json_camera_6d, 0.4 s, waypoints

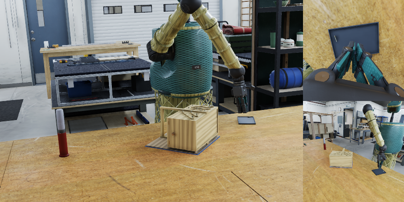R 537 53 2167, 17 98 14, -57 21 -80, 6. Base. Camera 626, -5 -97 -22
{"arm": {"position": [0.537, 0.053, 2.167], "rotation": [0.806, -0.058, -0.589, -0.567, 0.211, -0.796], "gripper": 0.006}, "base": [0.000, 0.000, 0.000]}

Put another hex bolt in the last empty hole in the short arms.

{"arm": {"position": [0.430, 0.009, 2.062], "rotation": [0.695, -0.318, -0.644, -0.609, 0.215, -0.763], "gripper": 0.000}, "base": [0.000, 0.000, 0.000]}
